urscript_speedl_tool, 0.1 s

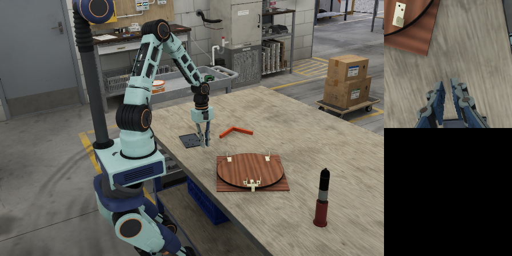R 14 814 1607, 3 100 -5, -89 1 -45, 14. Base. Camera 1635, -3 41 91, 100 6 0

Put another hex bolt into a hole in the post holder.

speedl(in_tool([-0.214, -0.036, -0.008, 0.01, -0.03, -1.40]), a=5)
rq_move(229)
set_base([0.000, 0.000, 0.00])
